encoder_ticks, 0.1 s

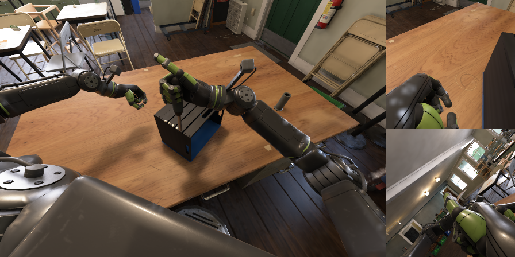R joints 58 10 -64 98 138 -35 16, 295 198 397, -84 54 10, 54 82 18, 0, tips 64 95 80, 22 34 63, 6 32 58, -11 29 54, -28 42 70. L joints 43 89 -56 104 100 -39 34, 444 382 161, -2 -57 -82, -96 -22 18, 2, tips 17 -35 106, 18 -60 108, 6 -43 74, -10 -40 66, -21 -39 59. Torso joints 411. Base. Camera 90 28 610, 56 20 -81, 35 -94 0
2713,2159,1314,3163,3621,1650,2232,0,64,95,80,22,34,63,6,32,58,-11,29,54,-28,42,70,2532,3062,1410,3235,3190,1607,2438,2,17,-35,106,18,-60,108,6,-43,74,-10,-40,66,-21,-39,59,411,0,0,2048

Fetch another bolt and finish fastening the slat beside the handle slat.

2707,2158,1315,3161,3624,1651,2233,0,64,95,80,22,36,62,5,35,56,-12,32,50,-28,42,69,2497,3149,1365,3281,3133,1663,2572,1,17,-35,107,18,-60,108,6,-43,74,-10,-40,65,-21,-39,59,408,0,0,2048
